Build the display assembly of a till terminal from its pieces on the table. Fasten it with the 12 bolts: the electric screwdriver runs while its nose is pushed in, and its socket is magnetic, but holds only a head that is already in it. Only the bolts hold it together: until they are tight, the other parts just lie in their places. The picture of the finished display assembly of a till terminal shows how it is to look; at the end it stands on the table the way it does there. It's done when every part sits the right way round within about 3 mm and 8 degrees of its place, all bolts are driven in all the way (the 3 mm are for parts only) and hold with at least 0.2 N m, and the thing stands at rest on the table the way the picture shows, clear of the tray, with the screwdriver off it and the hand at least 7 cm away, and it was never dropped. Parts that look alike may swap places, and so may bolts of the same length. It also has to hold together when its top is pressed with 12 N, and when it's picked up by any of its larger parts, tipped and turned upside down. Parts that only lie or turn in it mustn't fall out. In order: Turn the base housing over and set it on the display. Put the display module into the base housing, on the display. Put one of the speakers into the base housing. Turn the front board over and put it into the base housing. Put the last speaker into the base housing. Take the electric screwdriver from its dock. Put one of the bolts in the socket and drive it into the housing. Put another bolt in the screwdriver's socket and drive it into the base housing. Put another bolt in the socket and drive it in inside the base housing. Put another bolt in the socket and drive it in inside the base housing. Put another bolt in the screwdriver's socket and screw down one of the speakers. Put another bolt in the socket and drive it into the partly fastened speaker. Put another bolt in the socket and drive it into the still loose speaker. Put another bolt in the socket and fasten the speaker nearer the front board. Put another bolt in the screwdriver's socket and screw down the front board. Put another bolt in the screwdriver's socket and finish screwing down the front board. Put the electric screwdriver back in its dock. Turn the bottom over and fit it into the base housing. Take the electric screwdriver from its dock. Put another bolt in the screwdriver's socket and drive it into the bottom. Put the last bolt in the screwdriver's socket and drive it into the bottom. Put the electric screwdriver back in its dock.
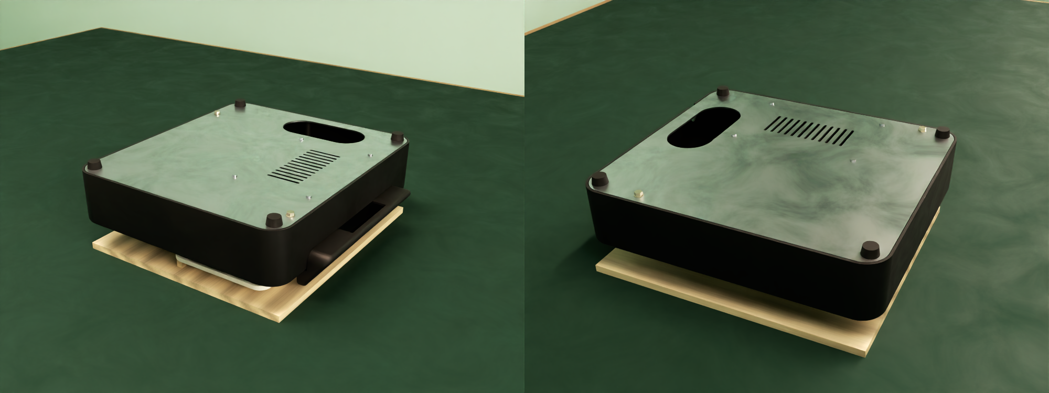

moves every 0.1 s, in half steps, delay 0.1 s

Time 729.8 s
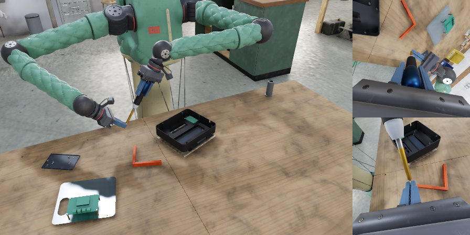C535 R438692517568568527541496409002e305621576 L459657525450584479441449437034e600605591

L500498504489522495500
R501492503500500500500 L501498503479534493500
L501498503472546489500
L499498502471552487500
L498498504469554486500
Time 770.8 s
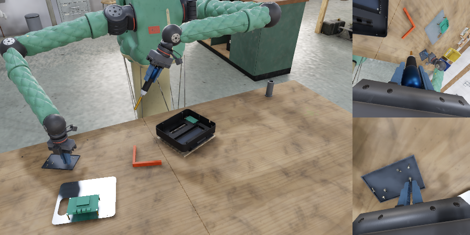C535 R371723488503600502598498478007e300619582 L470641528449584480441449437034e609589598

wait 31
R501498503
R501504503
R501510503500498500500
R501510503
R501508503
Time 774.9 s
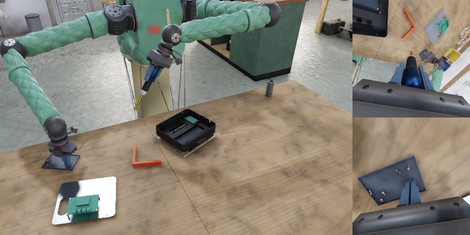C535 R371726488503600502598498479002e301620581 L470641529449584480441449437034e609589598

hold
hold
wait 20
R502494501
R505474503
R513450506502504496500
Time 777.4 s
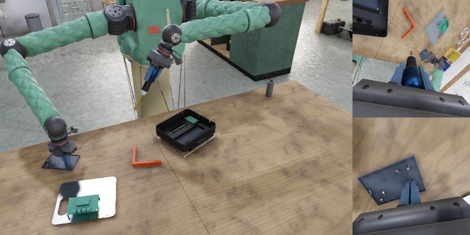C535 R372725488503600503598498479002e301620581 L470641528449584480441449437034e609589598

R533434515505514489500
R556432526511526481500
R581448535517536473500e508496488
R598464541522542466500
R607474545527544466500
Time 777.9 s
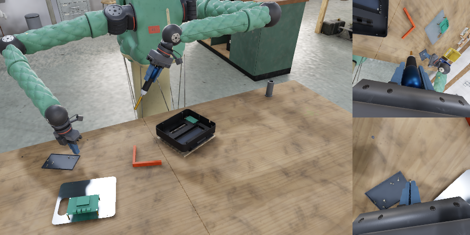C535 R386711494521597510589485457002e300617583 L470641529449584479441449437034e609588598

R606476547530544468500
R605474544532542469500
R603472545536540470500 L498498504
R606470547540540470500 L488514501
R604470546541538473500e522520472 L478532496
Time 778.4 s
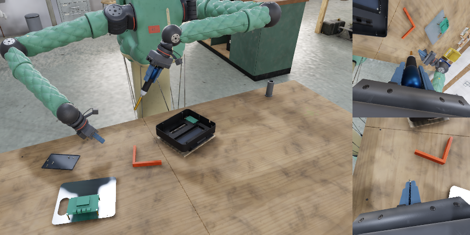C535 R418704508556579523556485418002e302620579 L469643528450584479441449437034e608589597

R595470542538532476500 L467546491
R584466537534526478500 L462550491
R560466528522516486500 L469544495
R536468517510506493500 L478532499
R519476511503502497500 L488516501
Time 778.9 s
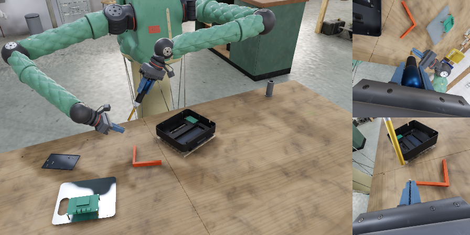C535 R437696516572563529537500407002e305622576 L460656525449584480441449437034e600596591

R510484507 L493506501
hold
hold
hold
hold
R503496503
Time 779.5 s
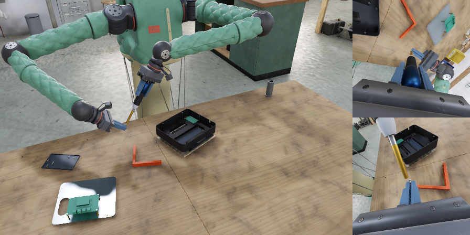C535 R438694516573562529537500407002e305622576 L459658525449584480441449437034e599597591

hold
R501496503
hold
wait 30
R500496504498500504500
R497494507494498508500
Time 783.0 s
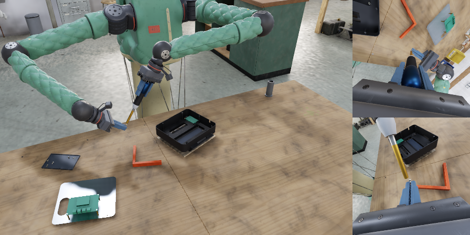C535 R438694516572563529537500407002e305622576 L459657525449584480441449437034e599597591

R498492508491498509500
R501488507
R504488506
R504488506
R505490504
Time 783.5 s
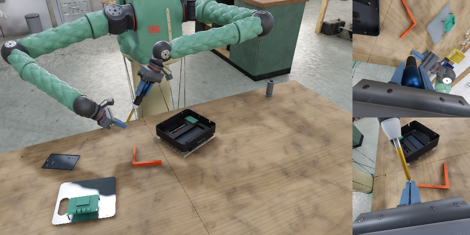C535 R438692517569567527538498407002e304621576 L459657525449584480441449437034e599597591

R502492505
hold
R501494503
R502496501
R504496500
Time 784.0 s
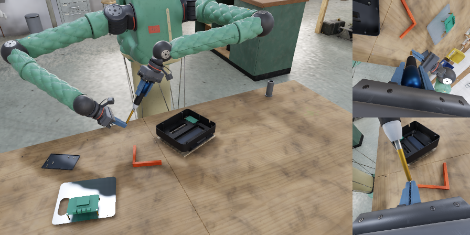C535 R438692518569567527538498407002e304621577 L459657525449584479441449437034e600597591

R504496502 L500498504
R502494505
L500496504496506498500
L500496504488518497500
R503494503 L501498503481532493500
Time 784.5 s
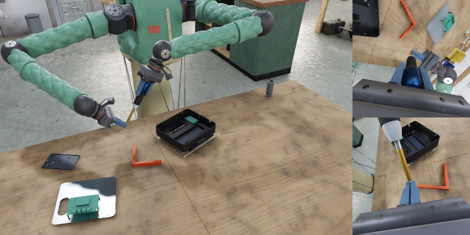C535 R438692518569567527538498407002e304621576 L459657525450584479436448443034e600597591

L501496503475544488500
L501496503471552487500
L499496502468554488500
L501496503468554488500
R501494503 L501496503468554488500e492506494
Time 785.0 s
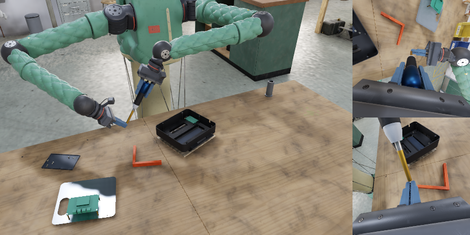C535 R439692518569567527538498407001e304621576 L459657525450585481416448488034e599597591

L501496503468554488500
L500496504470550488500
L500498504474544490500
L501496503479536493500
L501496503487524494500
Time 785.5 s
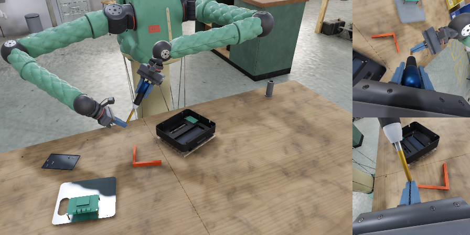C535 R438691518569567527538498407001e305620576 L459657525451585481417461540034e600597591

hold
L500496504498502499500
hold
L501496503
hold
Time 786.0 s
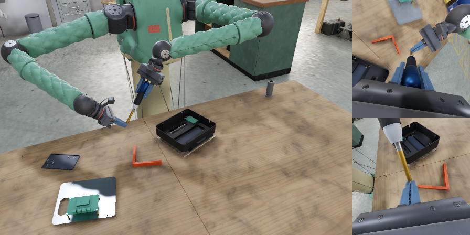C535 R439691518569567527538498407001e305620576 L458657525451585481420465549034e599597590

hold
hold
hold
hold
hold
hold
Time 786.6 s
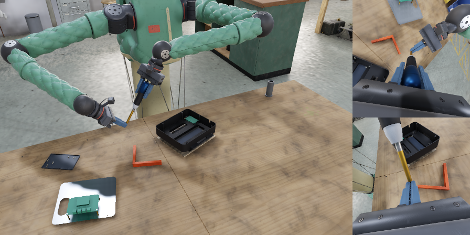C535 R439691518569567527538498407001e305620576 L458657524451585481420465548034e599597590

hold
hold
hold
hold
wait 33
R501498503499500502514
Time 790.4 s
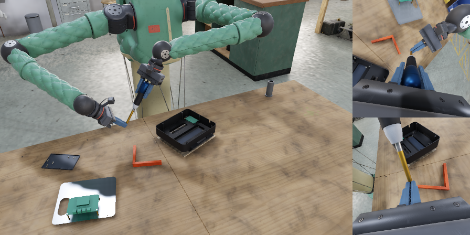C535 R439691518569567527538498407002e305620576 L458657524451585481420465548034e599597590

R501498503499500502507
hold
hold
L505492504
L516478509
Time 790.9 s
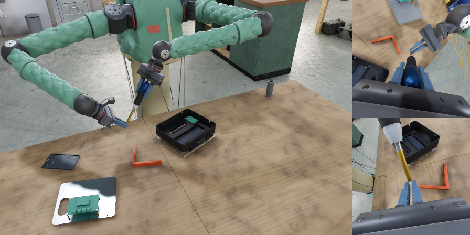C535 R439692518569568527538498407007e305620576 L458657524451585481420465548034e599597590

L532468512501500498500
L558472518503500493500
L583482521506500487500e535478529
L596492520508500484500
L599498519508500482500
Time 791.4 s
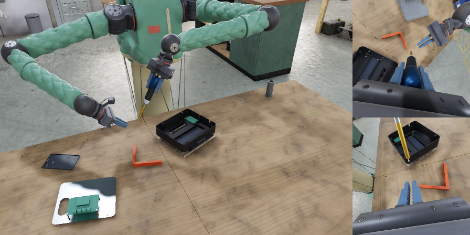C535 R439692518569568527538498407007e304622576 L476652529459590485417470547034e610591599

L599496519508500482500
L603498521508502482500e535480534
L603498521507502481500
L603498521507500479500
L603502521509500480500
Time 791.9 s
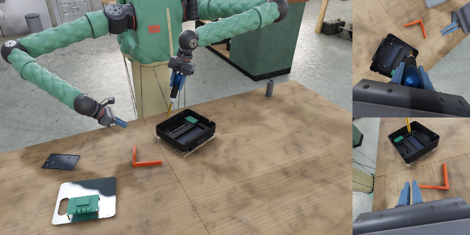C535 R439692518569568527538498407007e305621576 L503653533476597492413482546034e621585610

L603498521508500482500
L600498522508500482500e526482534
L599500524508500482500
L598506521507500481500
L588520519507500481500
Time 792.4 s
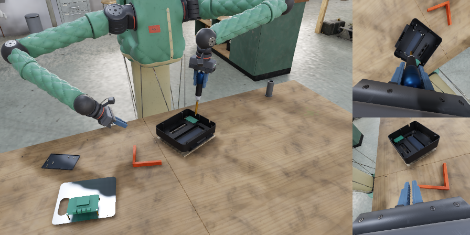C535 R439692518569568527538498407007e305621576 L531654539493600499411494545034e630580622

L562542513506500487500
L537560506503500493500e501526494
L518568504
L505562503
L501546503
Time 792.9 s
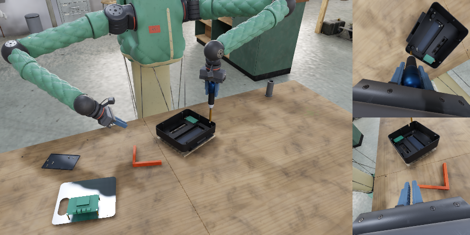C535 R439692518569568527538498407007e304621576 L540671540500600502410499544034e632586623

L502532505
L500516504
L501506503
L501502503
hold
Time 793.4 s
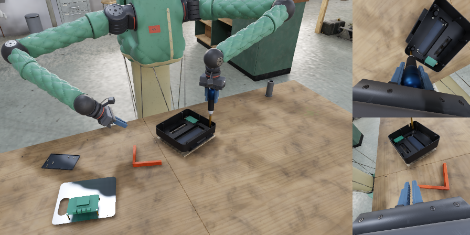C535 R439692518569568527538498407007e304621576 L540676540500600502410499544034e632590623

hold
hold
hold
hold
hold
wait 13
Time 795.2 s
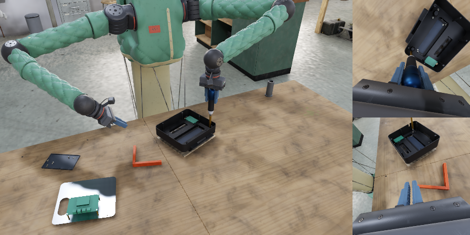C535 R439692518569568527538498407007e304621576 L540676540500600502410499544034e632590623

hold
hold
hold
hold
hold
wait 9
